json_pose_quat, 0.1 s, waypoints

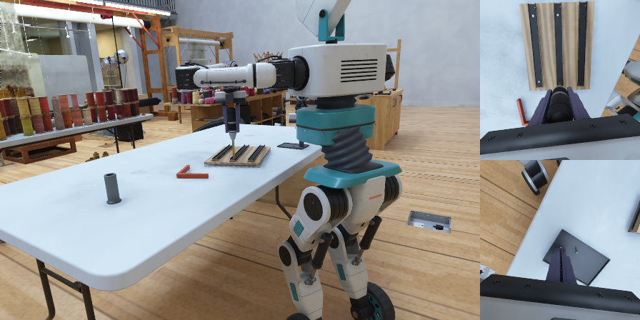R 475 -184 15, 0 0 -100, 63 78 0, 2. L 396 259 161, 0 0 -100, -58 -82 0, 37. Base. Camera -877 878 409, 86 -44 -26, -47 -88 -5
{"right": {"position": [0.475, -0.184, 0.015], "rotation": [0.000, -0.333, -0.943, 0.000], "gripper": 0.002}, "left": {"position": [0.396, 0.259, 0.161], "rotation": [0.001, -0.953, 0.303, 0.001], "gripper": 0.037}, "base": [0.000, 0.000, 0.000]}

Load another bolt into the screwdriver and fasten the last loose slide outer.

{"right": {"position": [0.475, -0.184, 0.013], "rotation": [0.000, -0.333, -0.943, 0.001], "gripper": 0.000}, "left": {"position": [0.395, 0.259, 0.162], "rotation": [0.000, -0.954, 0.299, 0.001], "gripper": 0.010}}
